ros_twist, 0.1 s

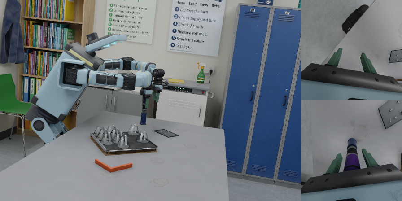R 535 45 141, 1 0 -100, 27 -96 0, 62. L 619 192 160, 0 0 -100, 27 -96 1, 58. Base. Camera 427 -2286 649, 6 98 -20, 99 -4 11

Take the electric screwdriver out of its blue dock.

right_twist: {linear: {x: 0.000, y: 0.000, z: 0.000}, angular: {x: 0.00, y: 0.00, z: 0.00}}
right_gripper: {position: 0.062}
left_twist: {linear: {x: 0.000, y: 0.000, z: 0.000}, angular: {x: 0.00, y: 0.00, z: 0.00}}
left_gripper: {position: 0.058}
cmd_vel: {linear: {x: 0.000, y: 0.000}, angular: {z: 0.00}}
